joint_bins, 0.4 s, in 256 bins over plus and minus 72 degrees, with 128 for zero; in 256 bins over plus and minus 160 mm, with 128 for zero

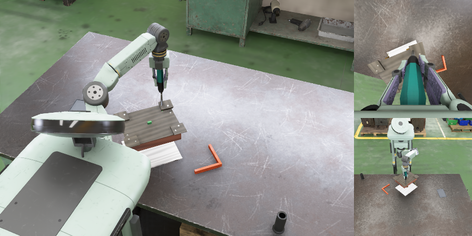R joints -43 121 87 63 62 106 -45, 798 67 328, -2 -1 -100, 35 -94 0, 27. Torso joints 617. Base. Camera -470 -560 1448, 67 29 -69, 39 -92 -1

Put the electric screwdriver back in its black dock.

128 128 128 128 128 128 128 1 128 128 128 128
